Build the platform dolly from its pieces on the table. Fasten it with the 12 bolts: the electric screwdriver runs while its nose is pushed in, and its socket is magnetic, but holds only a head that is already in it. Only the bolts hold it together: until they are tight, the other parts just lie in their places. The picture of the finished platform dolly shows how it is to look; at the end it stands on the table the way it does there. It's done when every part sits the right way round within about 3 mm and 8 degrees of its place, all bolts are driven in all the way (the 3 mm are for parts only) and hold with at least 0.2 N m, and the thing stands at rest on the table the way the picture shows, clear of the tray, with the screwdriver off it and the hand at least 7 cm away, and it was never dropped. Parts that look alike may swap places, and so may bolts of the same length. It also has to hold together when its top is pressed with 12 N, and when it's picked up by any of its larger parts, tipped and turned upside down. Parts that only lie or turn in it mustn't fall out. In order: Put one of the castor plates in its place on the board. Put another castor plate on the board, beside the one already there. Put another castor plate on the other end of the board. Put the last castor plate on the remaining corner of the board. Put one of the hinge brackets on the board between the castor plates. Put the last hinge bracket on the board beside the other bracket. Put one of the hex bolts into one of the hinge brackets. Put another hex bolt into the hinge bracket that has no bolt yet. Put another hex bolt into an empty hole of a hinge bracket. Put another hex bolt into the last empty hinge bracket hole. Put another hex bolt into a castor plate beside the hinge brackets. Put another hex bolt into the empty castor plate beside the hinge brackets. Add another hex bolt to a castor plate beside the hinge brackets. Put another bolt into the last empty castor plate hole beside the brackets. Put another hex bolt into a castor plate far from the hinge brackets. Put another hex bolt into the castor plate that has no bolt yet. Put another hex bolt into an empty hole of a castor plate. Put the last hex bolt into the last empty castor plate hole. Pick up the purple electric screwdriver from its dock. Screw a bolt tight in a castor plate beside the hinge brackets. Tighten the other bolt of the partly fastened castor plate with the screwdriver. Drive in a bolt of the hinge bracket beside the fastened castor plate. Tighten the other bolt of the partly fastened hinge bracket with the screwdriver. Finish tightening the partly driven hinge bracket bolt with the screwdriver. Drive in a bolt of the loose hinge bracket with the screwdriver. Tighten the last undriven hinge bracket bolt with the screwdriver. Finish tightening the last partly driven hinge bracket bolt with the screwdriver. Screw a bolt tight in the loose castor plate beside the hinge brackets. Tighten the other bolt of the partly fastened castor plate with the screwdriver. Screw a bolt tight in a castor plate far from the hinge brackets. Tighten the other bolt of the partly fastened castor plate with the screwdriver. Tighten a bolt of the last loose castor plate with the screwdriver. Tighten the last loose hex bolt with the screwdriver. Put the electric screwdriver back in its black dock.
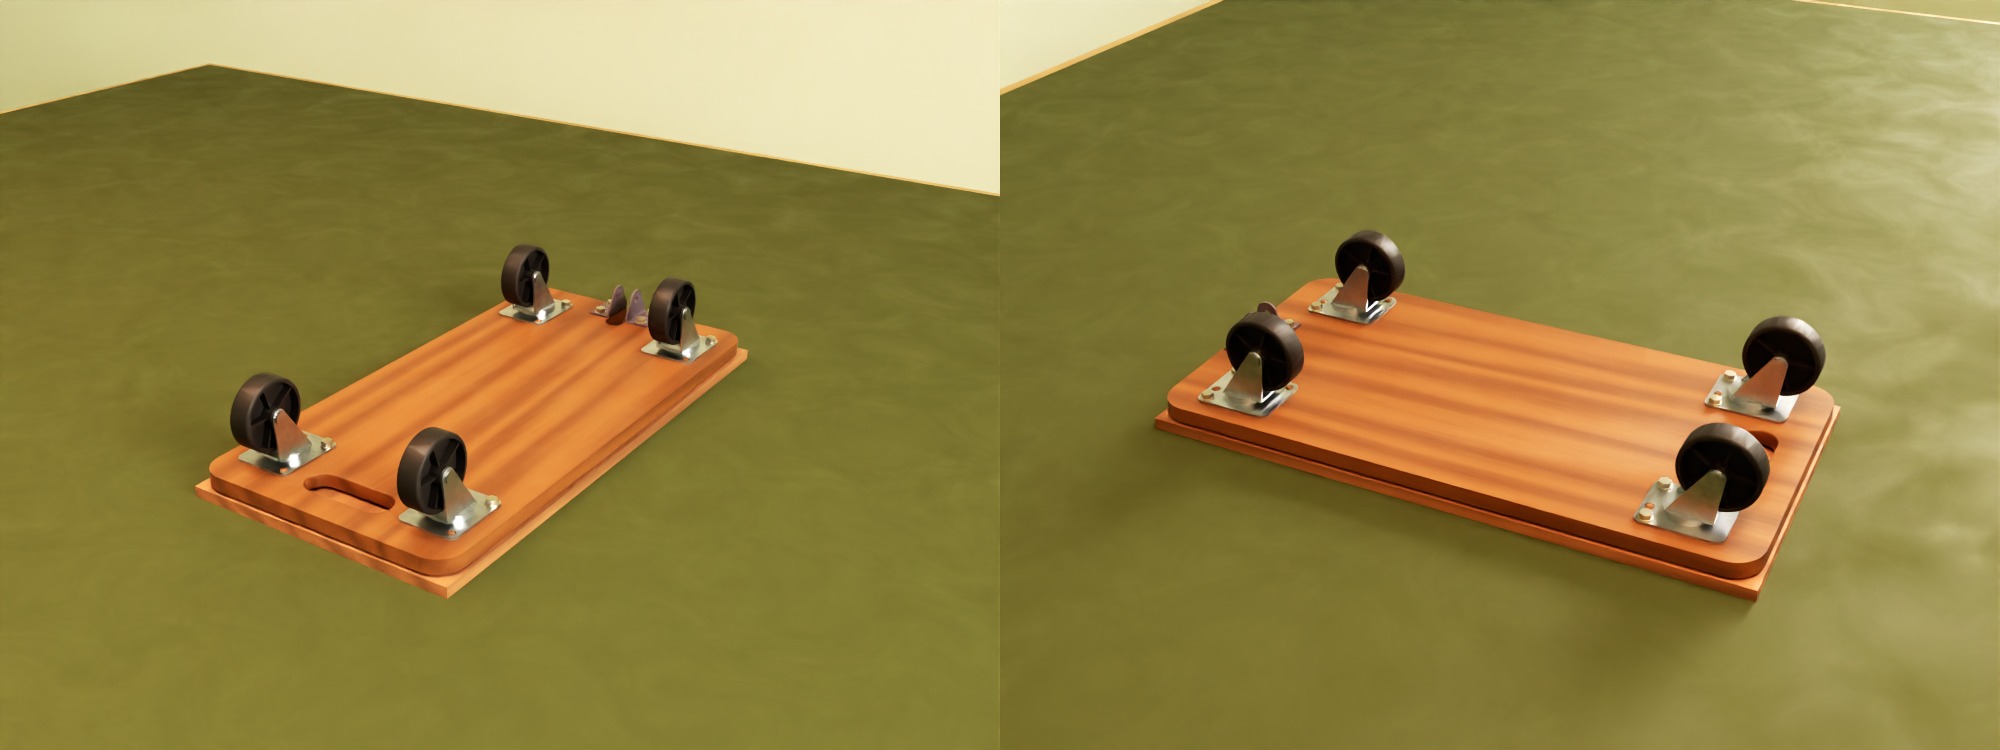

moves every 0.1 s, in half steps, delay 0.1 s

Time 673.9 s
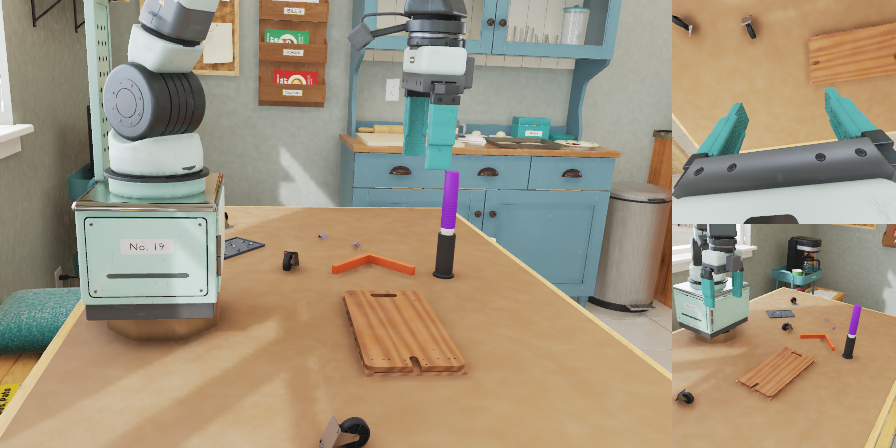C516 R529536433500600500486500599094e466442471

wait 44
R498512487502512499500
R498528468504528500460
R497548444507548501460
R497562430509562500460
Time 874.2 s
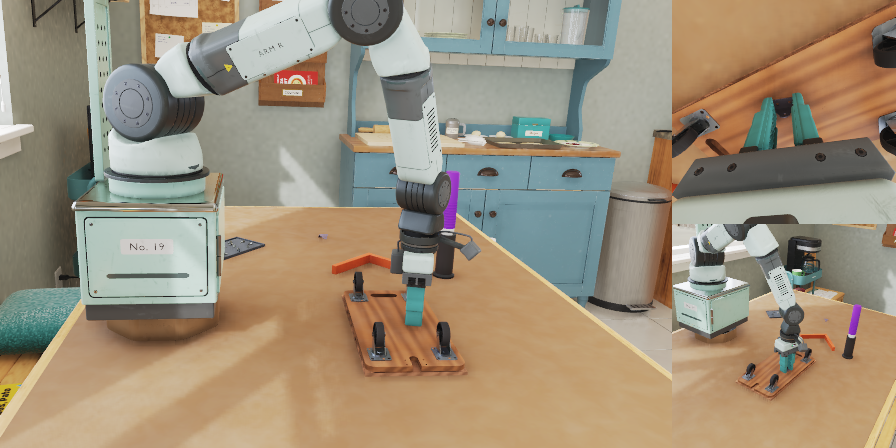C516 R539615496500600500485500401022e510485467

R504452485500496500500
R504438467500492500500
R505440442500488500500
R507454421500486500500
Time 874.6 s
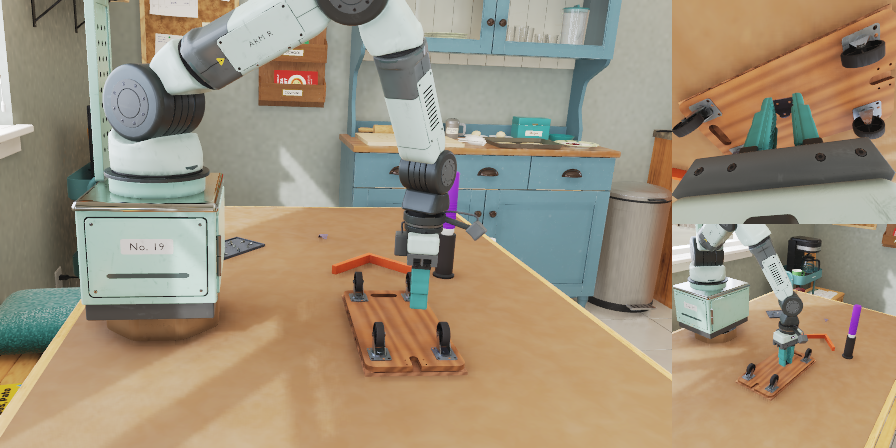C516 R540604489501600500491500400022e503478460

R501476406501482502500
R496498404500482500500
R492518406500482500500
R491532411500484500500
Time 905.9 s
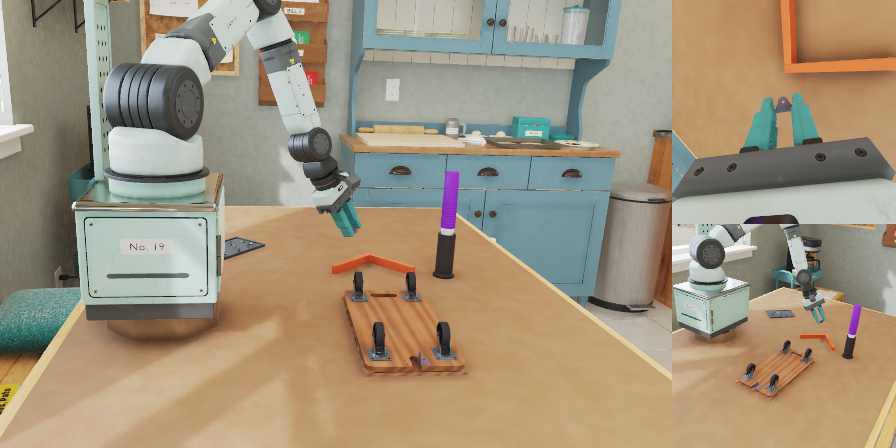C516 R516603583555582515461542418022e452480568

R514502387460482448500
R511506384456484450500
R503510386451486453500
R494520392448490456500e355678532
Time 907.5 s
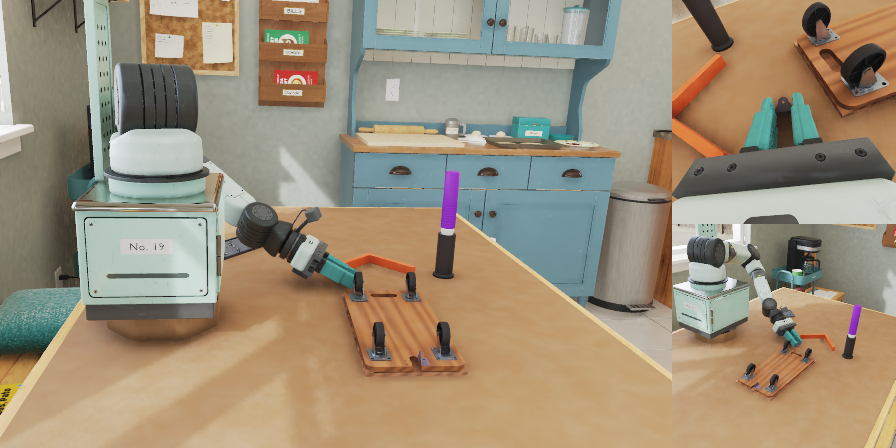C516 R515617546589544488487499401022e400544576

hold
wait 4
R501502502502500499515
R501502502502500499512
hold
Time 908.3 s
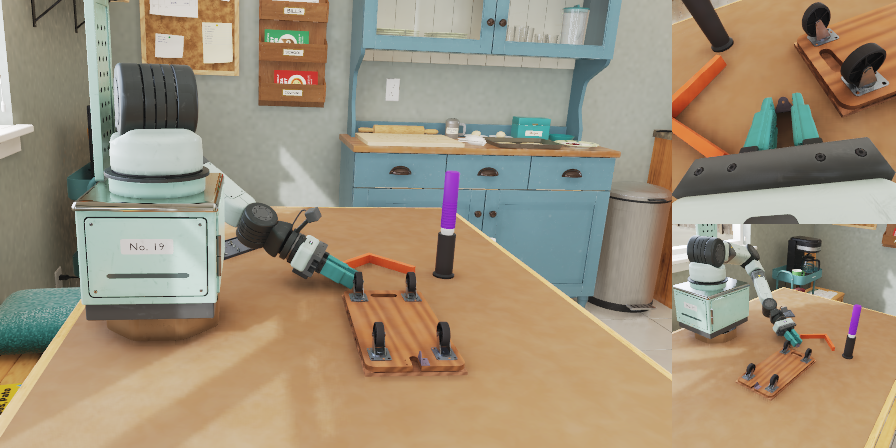C516 R516617546589544488487500401035e400545576

hold
R500500500
hold
hold
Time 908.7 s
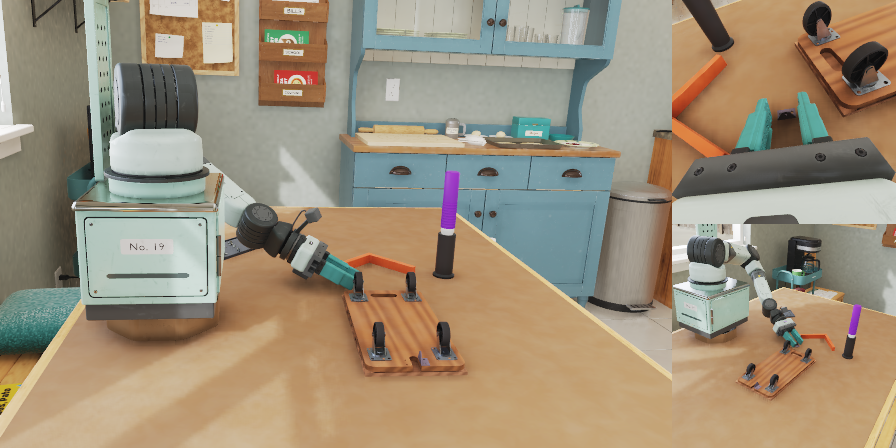C516 R516617546589544488487500401034e400545576

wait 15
R496490500
R489480501
R486474502500500509500
R486472502502500517500
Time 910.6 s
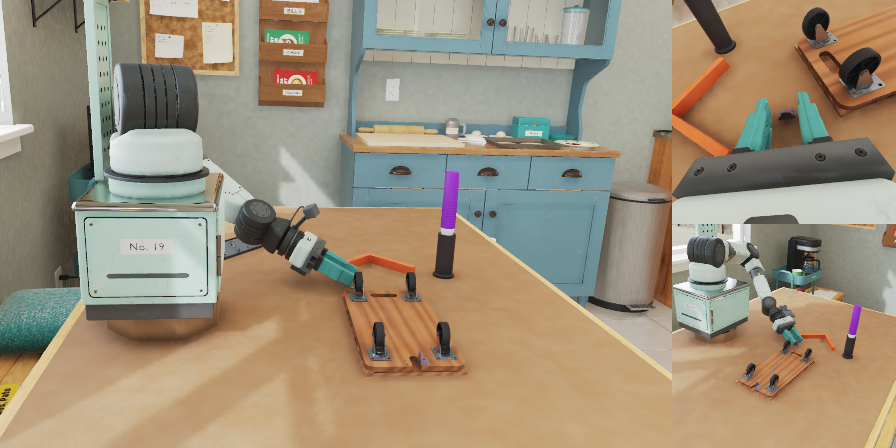C516 R513613546587547488487499401034e400539577

R494478501503502534500
R500490500504502549500
R503494501505502562500
R504492503509500569500
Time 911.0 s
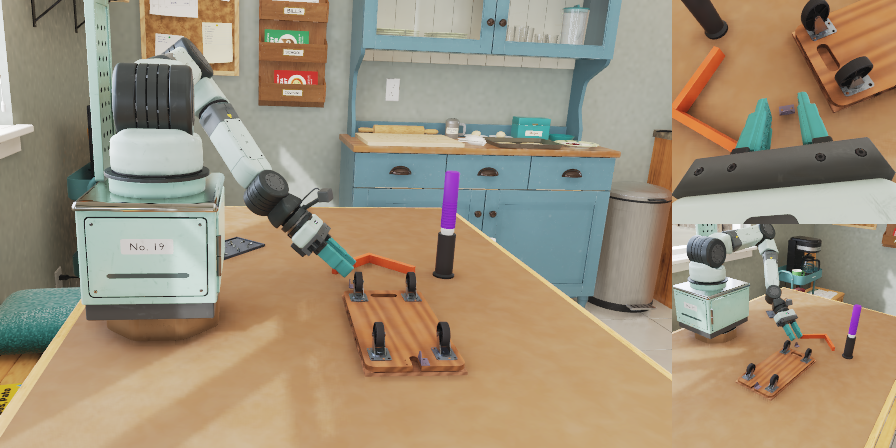C516 R513611547568572489486498401034e431503581

R504490500510500566500
R504488498509500560500
R500490500508500554500
R499490498508500549500
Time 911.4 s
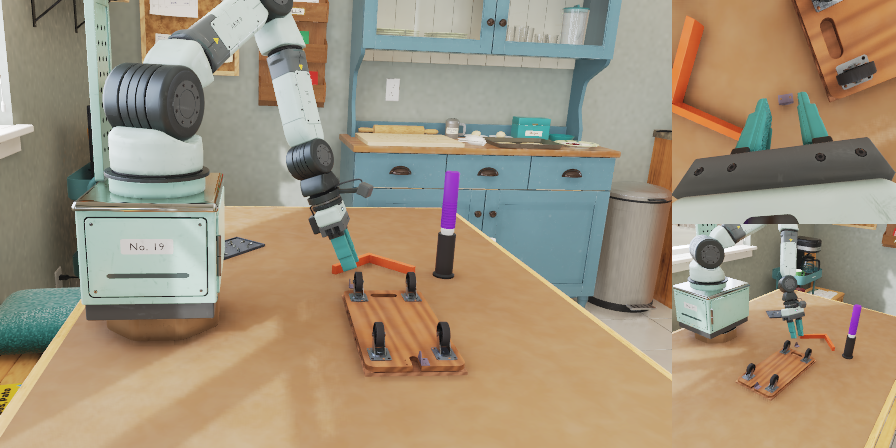C516 R513608546531595494487498401034e470475558

R501488497507500548500
R502488499507500541500
R503490501507500532500
R501496502504500518500
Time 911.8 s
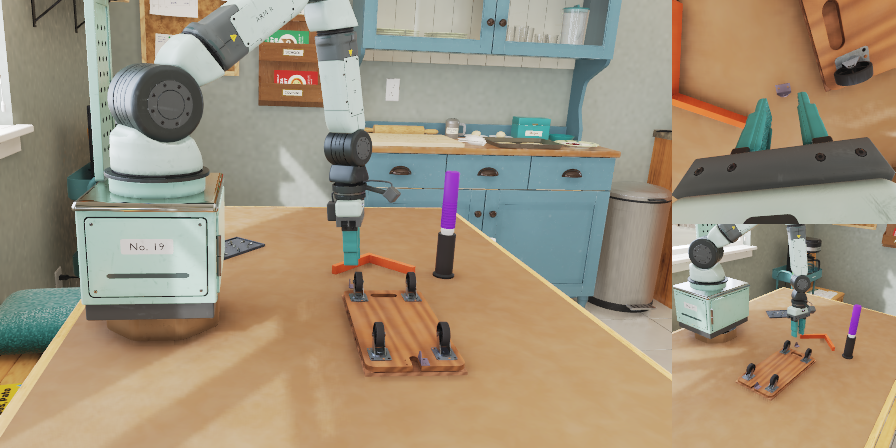C516 R513606546503600499488499401034e492469532

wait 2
R498500501
hold
R500500500
hold
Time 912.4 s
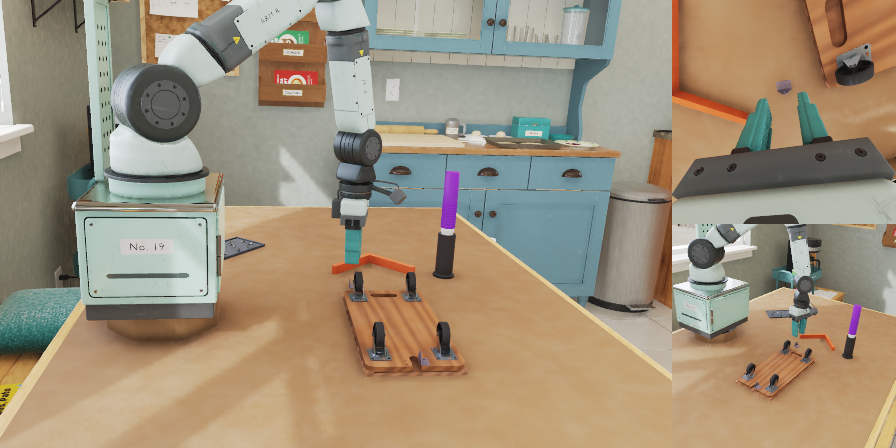C516 R513606546500600499488499401034e493470529

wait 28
R500504500
R500514500
R503528501
R503540501
R501544502
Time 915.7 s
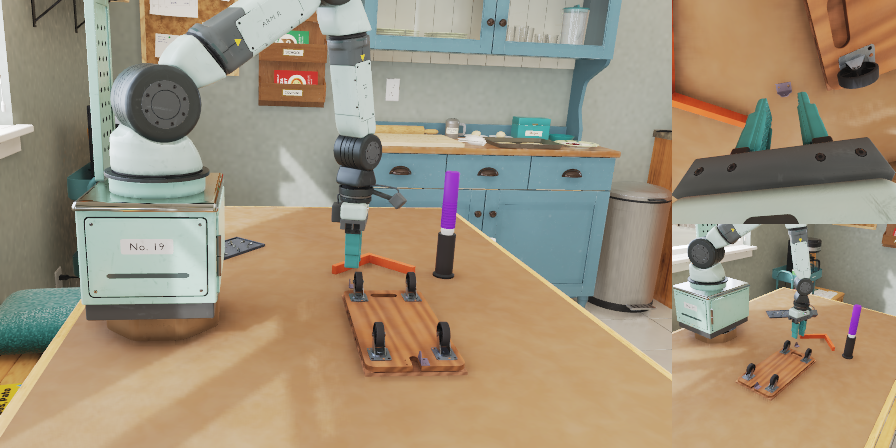C516 R514611546500600499488499401034e496474531

R498542501
R498534501
R500524500
R502514499
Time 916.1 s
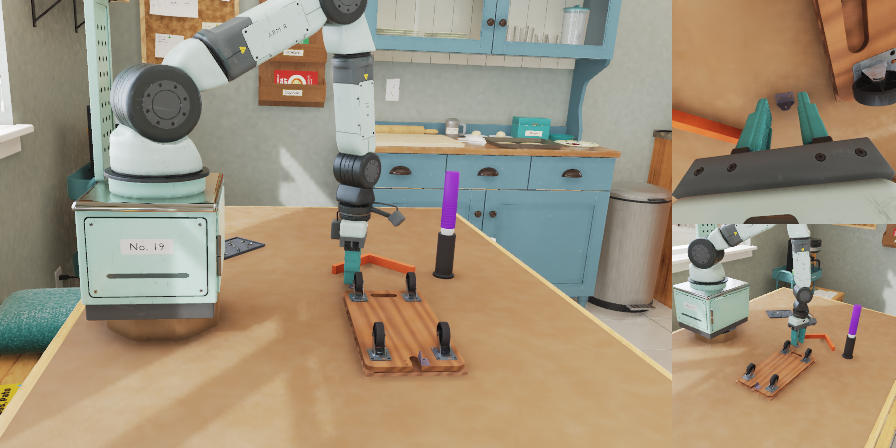C516 R514619547500600499488499401034e499480534

R500508500
R500504500
hold
R500502500
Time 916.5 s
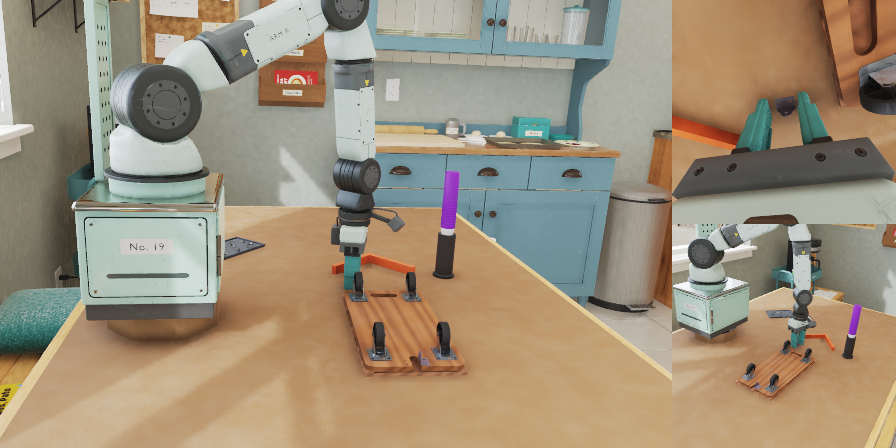C516 R514620547500600499488499401034e499482535

R500502500
R500502500500500500466
hold
hold
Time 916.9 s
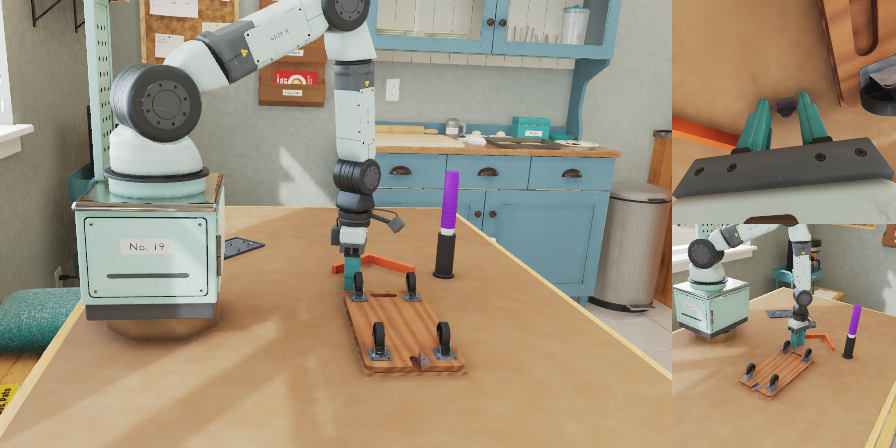C516 R514620547500600499488499401034e499482535

hold
R501500497
hold
hold
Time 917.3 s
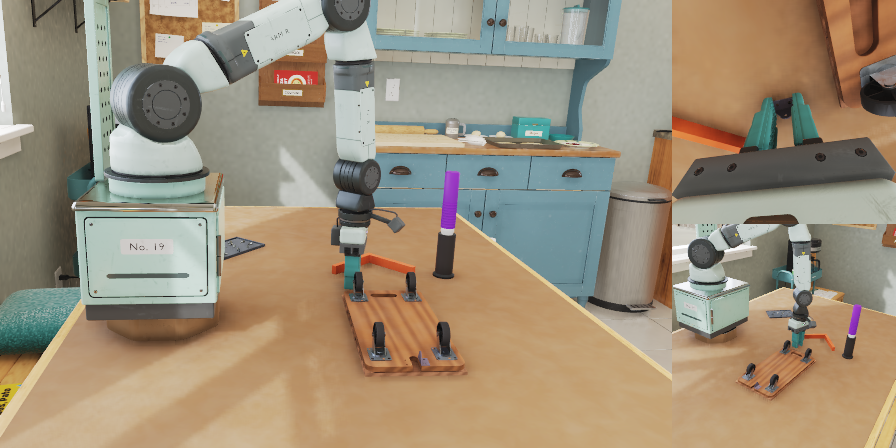C516 R514620546500600499488499401022e499482535

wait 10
R500498500
R502484499
R505468496500506500500
R516452477500526500500
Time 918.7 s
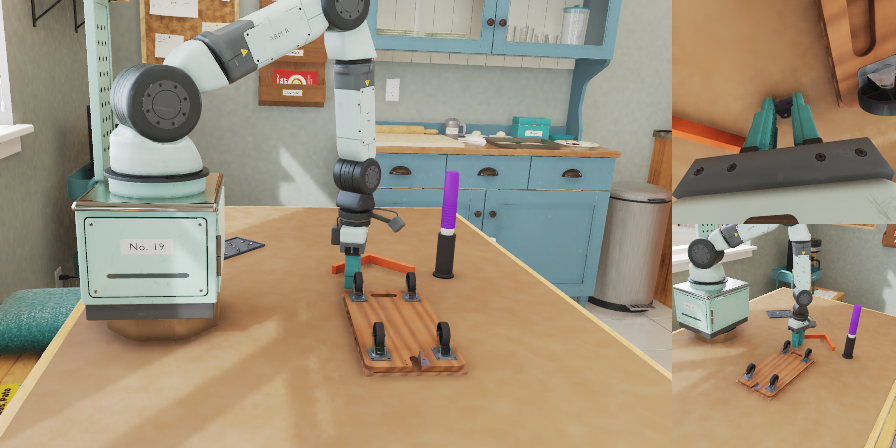C516 R514617546500600499486499401022e498479533

R528446456501548502500e494454454
R539454437501568502500
R544468426500580500500
R546478416500584500500
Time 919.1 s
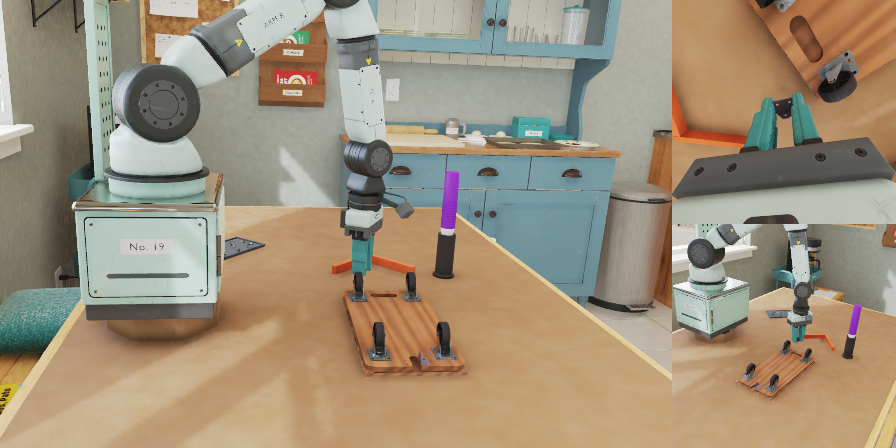C516 R522607534500600500443500418022e498471523

R544480417500584500500
R541484414498584501500
R537486411498586501500
R529490408500586500500
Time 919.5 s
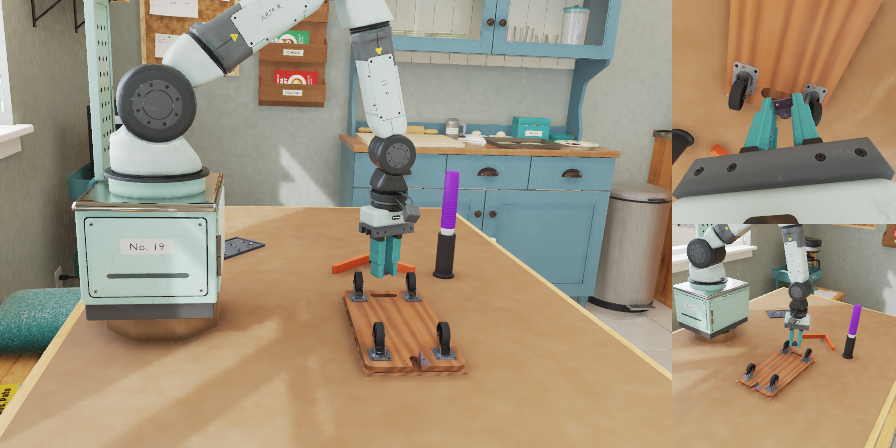C516 R529604518499600499409499459022e501469512

R525492408499586498500
R519494406500586500500
R515494406500584500500
R509496404500586500500
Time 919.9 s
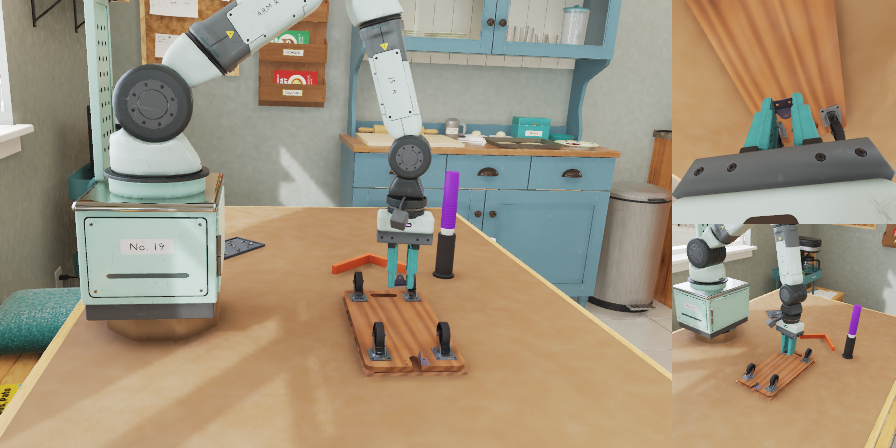C516 R534602498499600500402499522022e502469502

R504500407500584500500e508506470
R498504403498586501500
R494508405498586501500
R490514405500586500500
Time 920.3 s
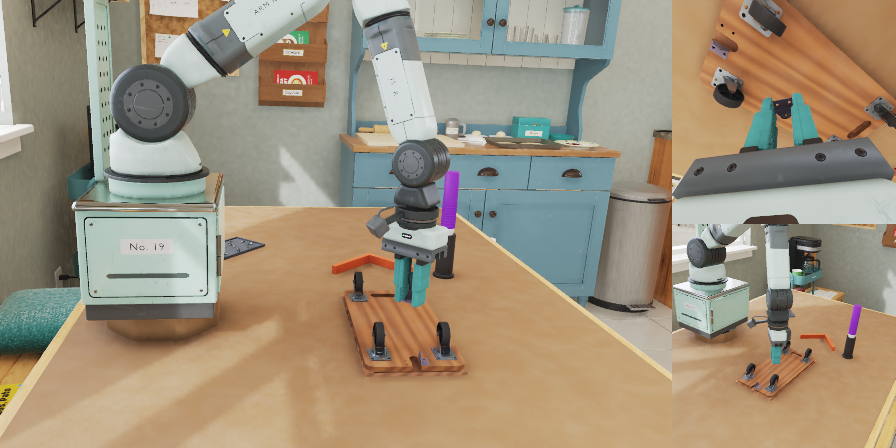C516 R535603476499600500440499580022e505471495

R487520409500582500500
R487526426500566500500
R488530448500548500500
R495520471499524498500
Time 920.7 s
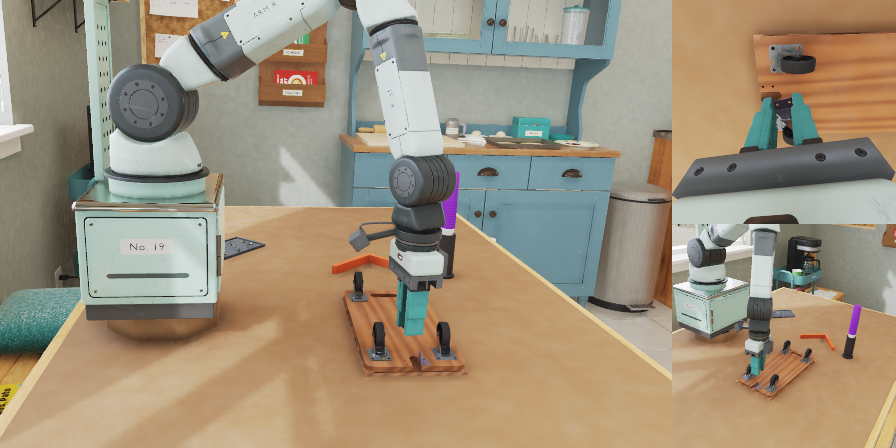C516 R532607461499600501482499598022e508476485

R497508488
hold
R500500500500500500500
hold
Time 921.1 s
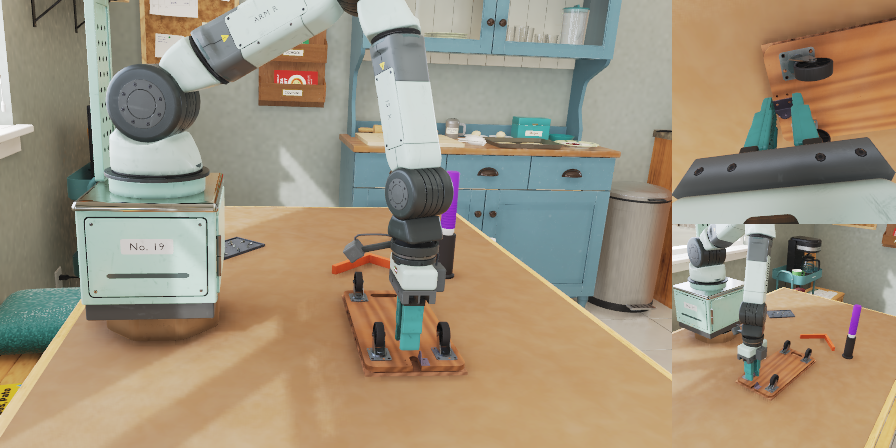C516 R532609459500600501489499599022e508476484

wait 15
R502502499
R504510498
R504520498500502500500
R504524498
R502524499
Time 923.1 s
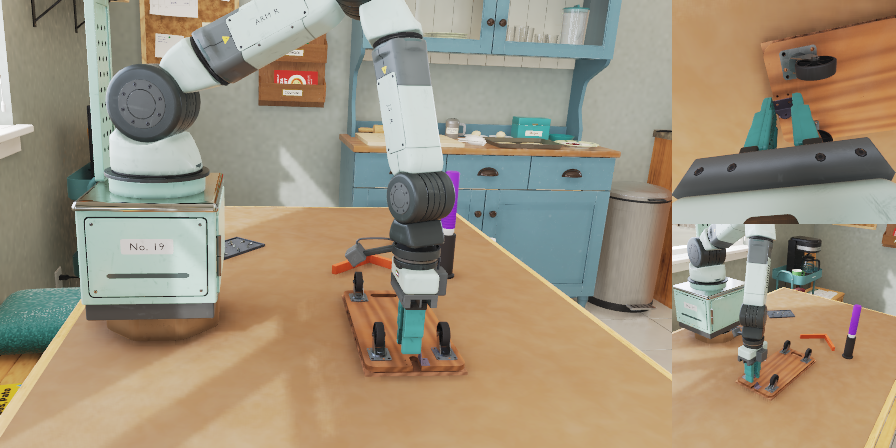C516 R532613458500600501490499600022e510479482

R502518499
R500512500
R500506500
hold
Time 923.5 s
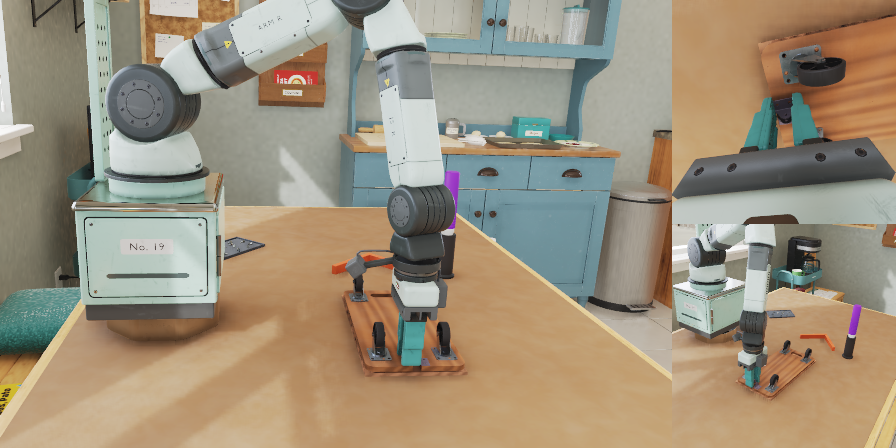C516 R533615458500600501490499599022e511481481

hold
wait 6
R500502500
hold
R500502500
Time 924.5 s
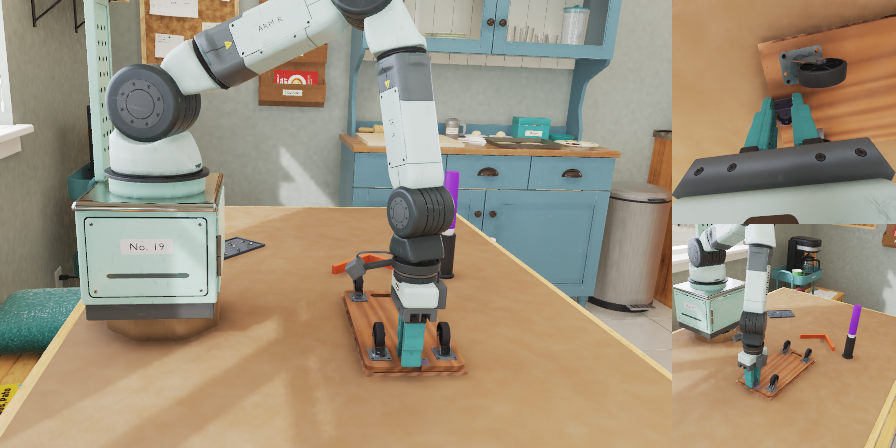C516 R533616458500600501490499599022e511482481

R500502500
hold
R500502500
hold
R500502500
hold
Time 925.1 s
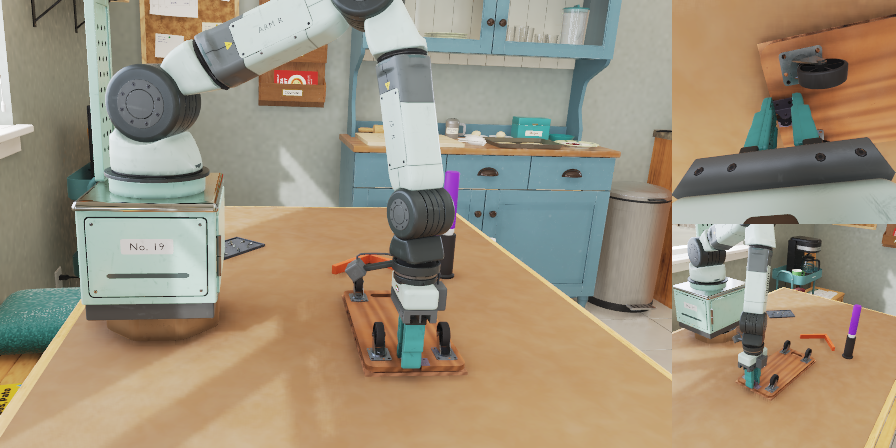C516 R533616458500600501490499600022e511482481

hold
hold
hold
Re495498480
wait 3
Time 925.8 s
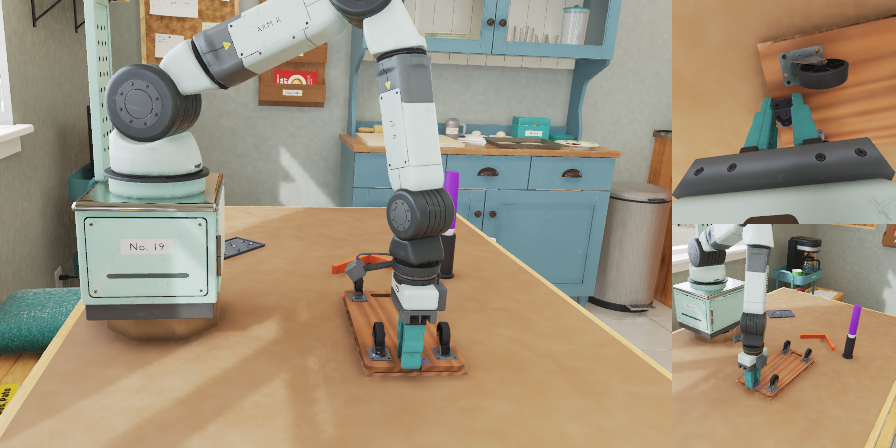C516 R533616458500600500490500600022e511481478

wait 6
R500500500500500500515
R500500500500500500508
hold
hold
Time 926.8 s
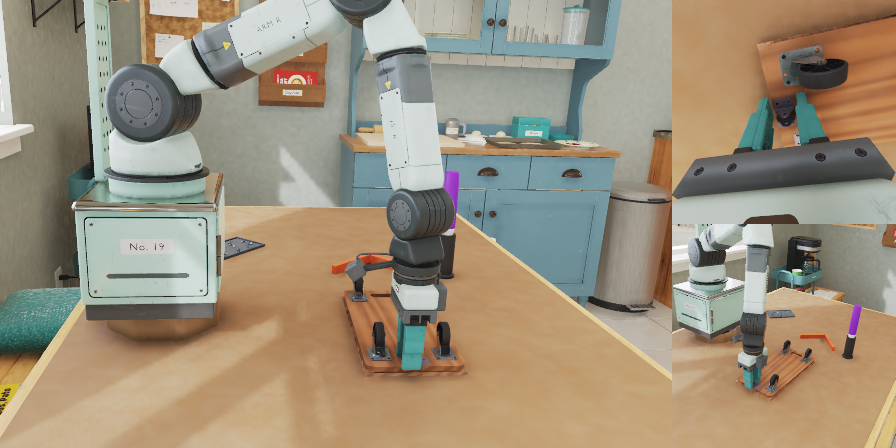C516 R533616458500600500490500599030e511482478

hold
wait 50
R501494502
R501482502
R505466511500502500500
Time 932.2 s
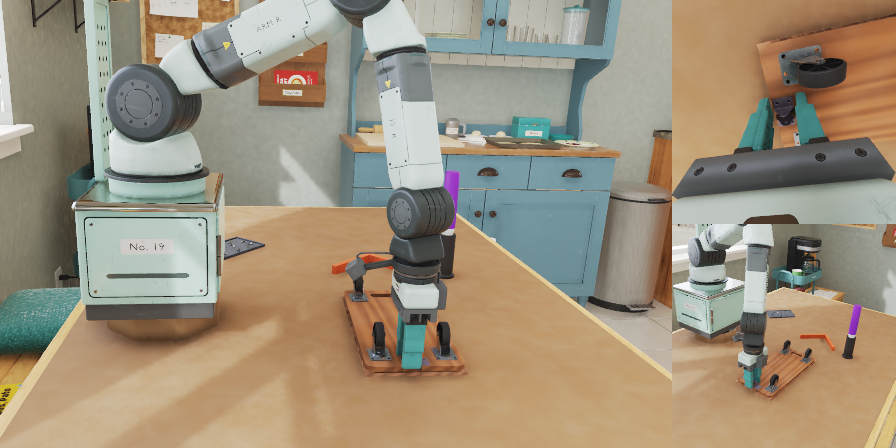C516 R533615459500600501490499600030e510480479

R511452528500504500500
R516452557502506499500
R518458583502508499500
R516468599503510501481
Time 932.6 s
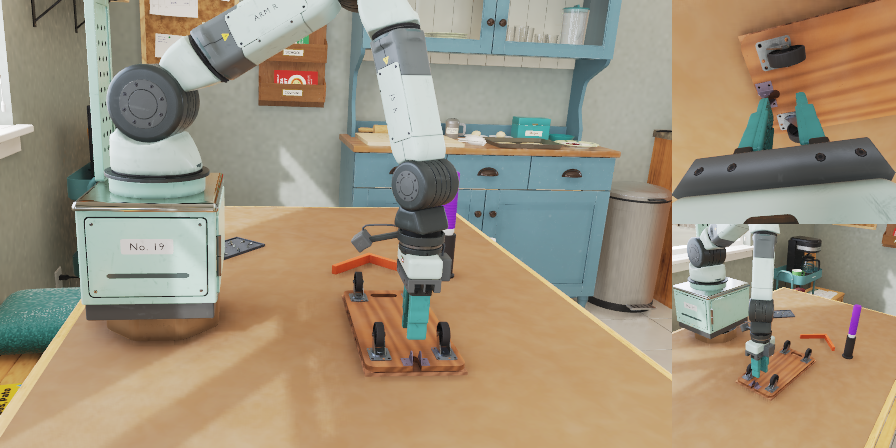C516 R536605469500600501494499600030e506473490

R515472606503512501500
R508480605502512499500
R503480607502512499500
R497482608503512501500
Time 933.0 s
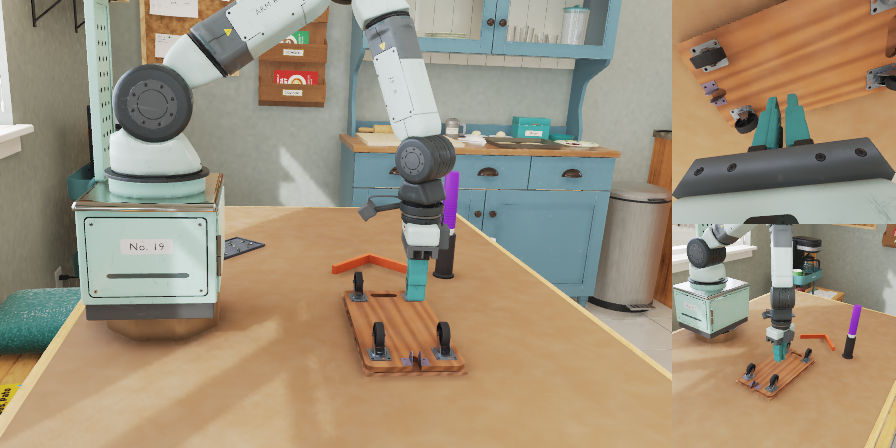C516 R538600492501600502503498600011e502469508

R493484610503512501500
R488484608503512501500
R483484608504510500500e461492572
R478484606504510500500
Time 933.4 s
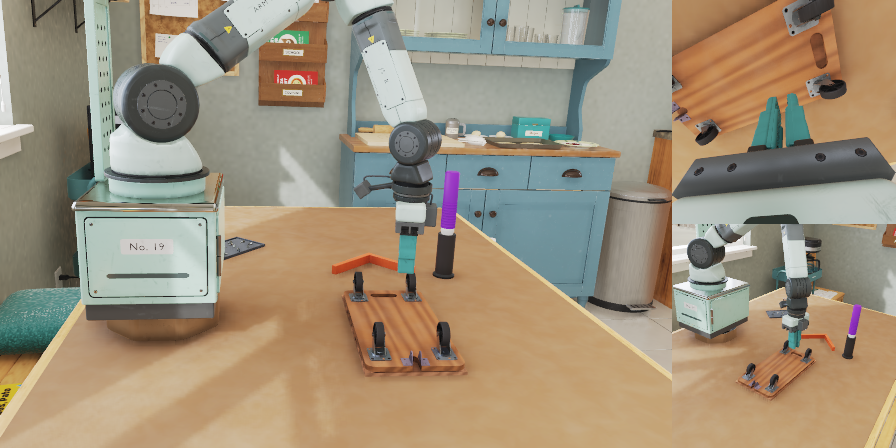C516 R534596518501600505513495599011e495467523

R473486600504512503500
R464486600504512503500
R456488599504512503500
R449488598502512504500
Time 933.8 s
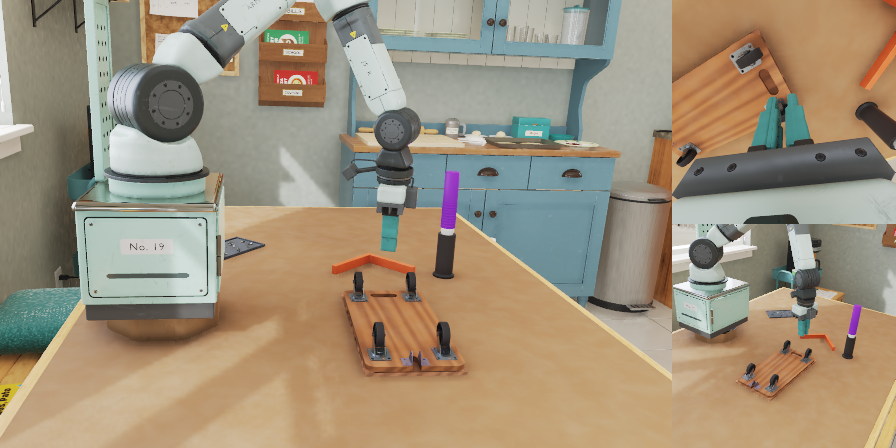C516 R527593537499600507521493598011e485465536

R445490598502510504500
R442490597502510504500
R441492590502512504500
R433494588502512504500
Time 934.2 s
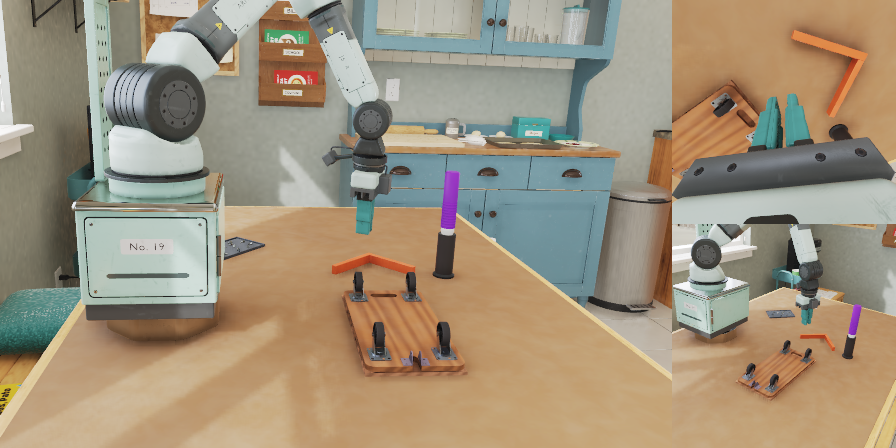C516 R515591557497600508529494596011e473464546

R427496579502512504500e439496538
R420496574502512504500
R416496574502512504500
R416498569502510504500
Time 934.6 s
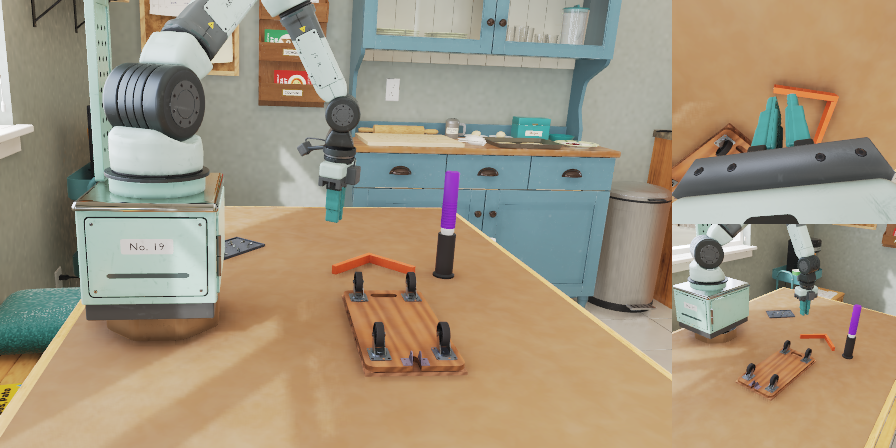C516 R496590575495599509539494592011e459463553

R412502567501510506500
R411502556501512506500
R406500550500512504500
R405500541498512505500
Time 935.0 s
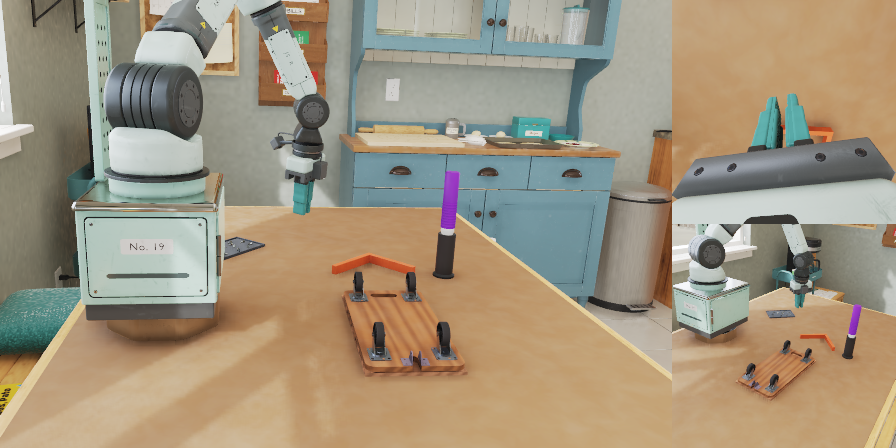C516 R479591586493599509545495589011e447463557

R403502538498510505500e433500512
R397506534499510507500
R398514532498512505500
R407520527498510505500
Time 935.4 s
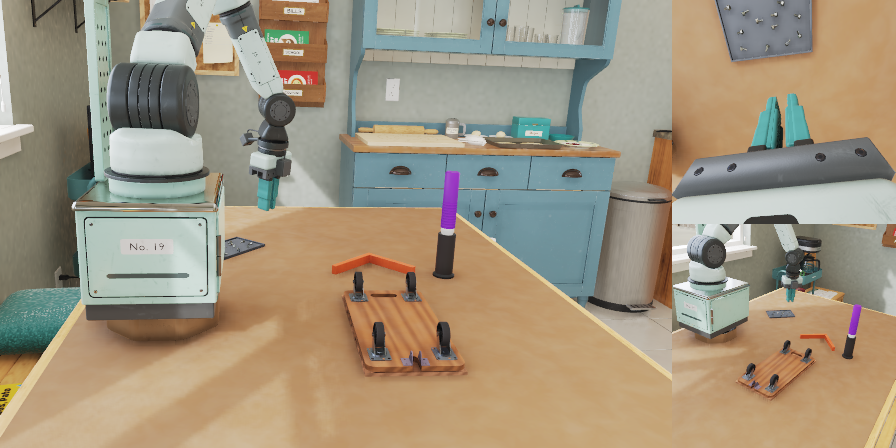C516 R458592593490599508553498585011e433464560

R428522521499506503500
R456518515499504503500
R480510505
hold
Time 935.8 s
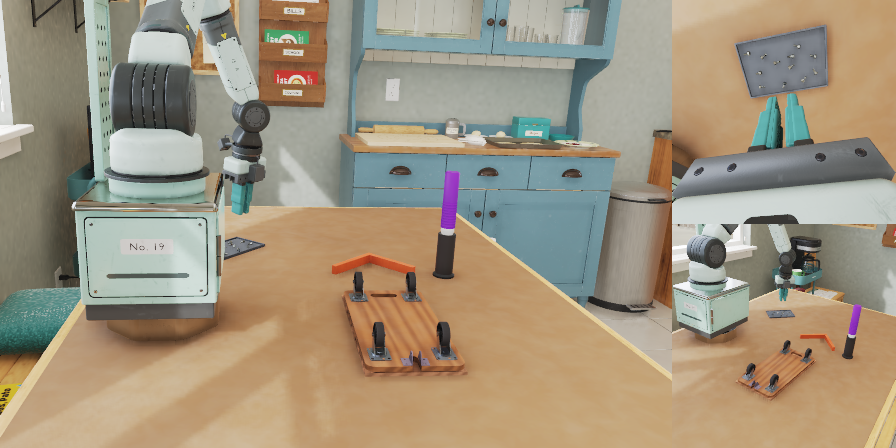C516 R447596596488599508556500583011e428466562

R500498500
hold
hold
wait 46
R500504500497502499500
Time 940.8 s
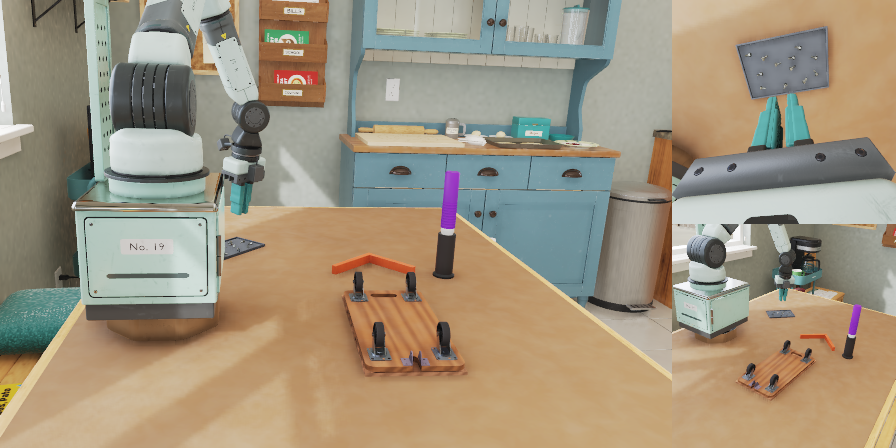C516 R447596596488599508556500583011e428466562

R502510499488508494500
R501516497474514488500
R503522496460520477500
R505528496451526468500e371610540
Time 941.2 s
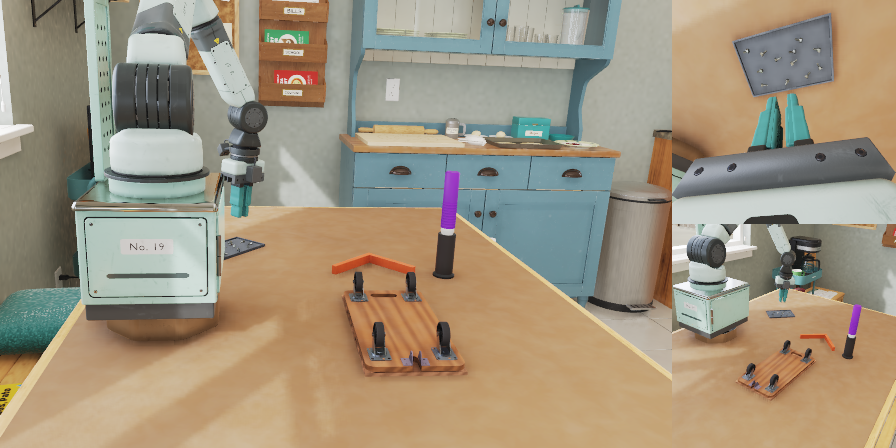C516 R448599595497600491564509577011e415475567

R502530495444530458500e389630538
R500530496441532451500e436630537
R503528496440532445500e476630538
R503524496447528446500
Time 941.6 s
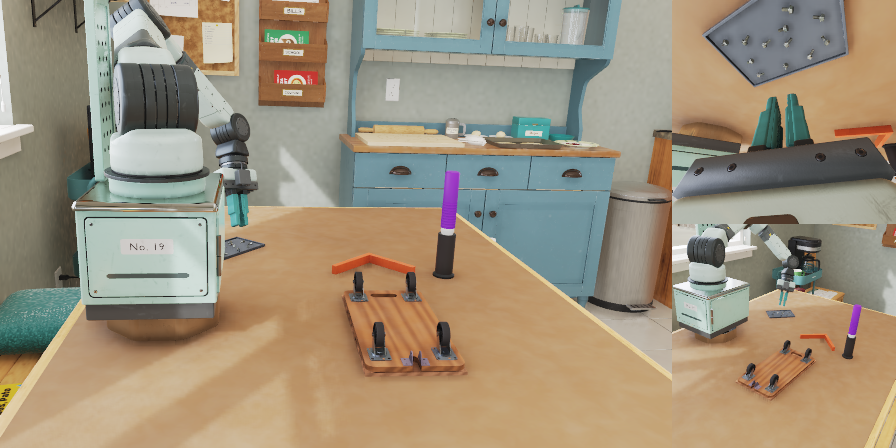C516 R448605595525579445584510553011e399501574

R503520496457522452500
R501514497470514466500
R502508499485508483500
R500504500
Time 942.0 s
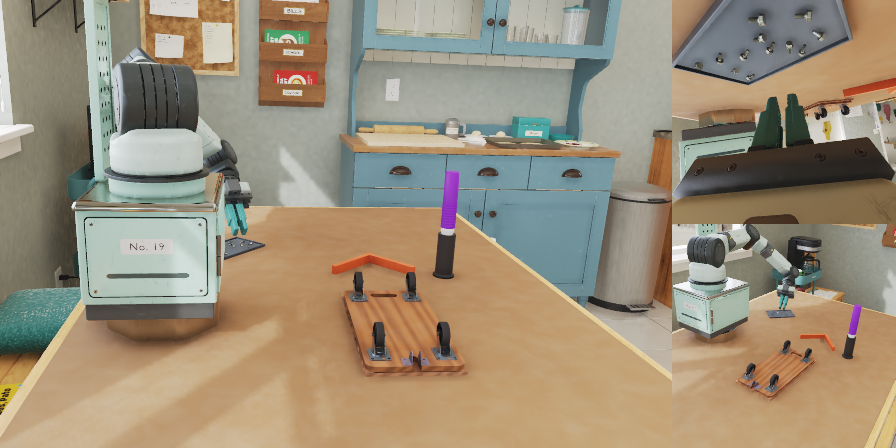C516 R449607594535561429590500544011e399522577

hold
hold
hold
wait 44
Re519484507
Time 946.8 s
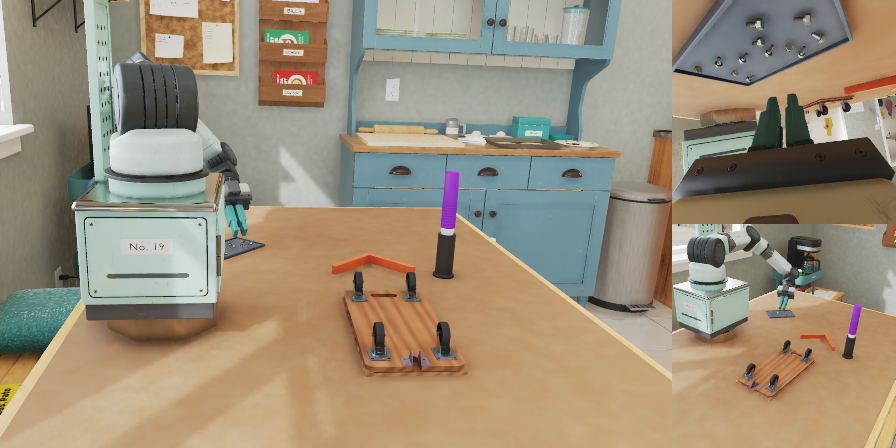C516 R448607594534562429590500544011e399522578

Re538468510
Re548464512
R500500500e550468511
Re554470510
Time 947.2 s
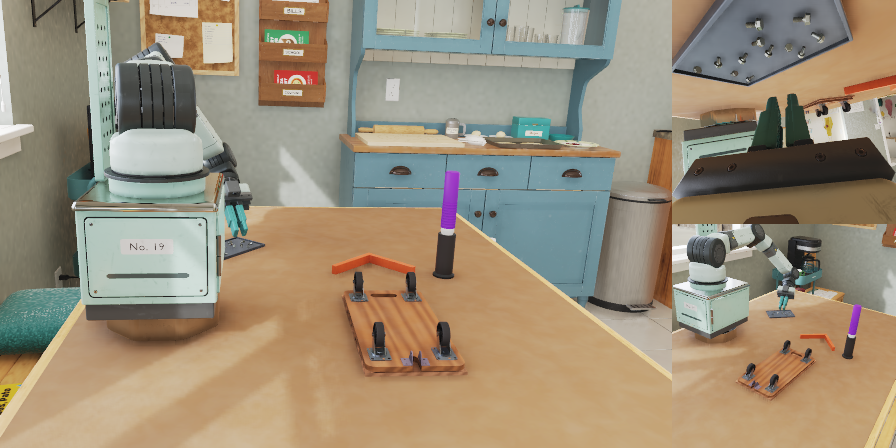C516 R449607594535561429590500544011e408515580

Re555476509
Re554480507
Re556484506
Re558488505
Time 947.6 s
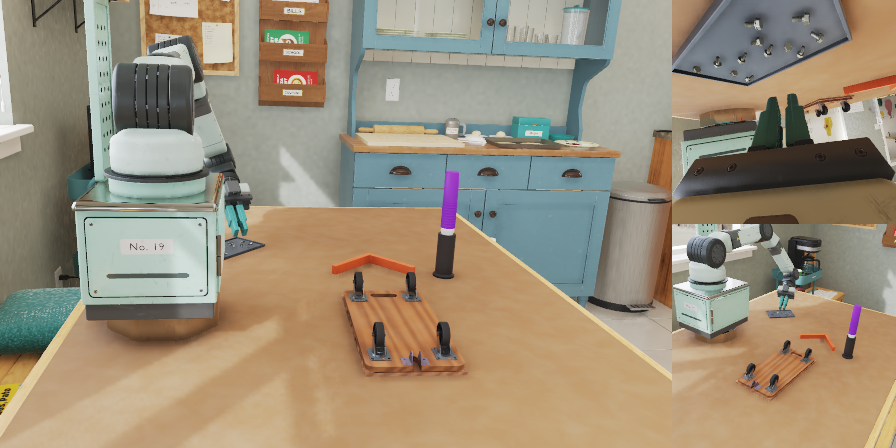C516 R449607594535561429590500544011e419511581

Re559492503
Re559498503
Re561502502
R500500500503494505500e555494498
